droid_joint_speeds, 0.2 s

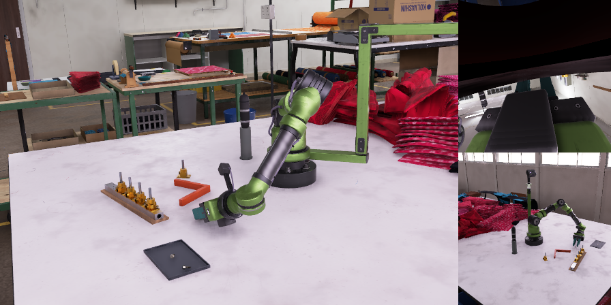R joints -30 64 -36 91 -45 86 -71, 360 -131 23, -47 -78 -42, 86 -51 0, 24. Camera 1451 399 540, -89 -36 -29, -37 93 -4

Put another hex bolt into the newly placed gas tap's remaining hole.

[0.07, 0.06, 0.00, -0.11, 0.02, 0.11, -0.05, 0.74]
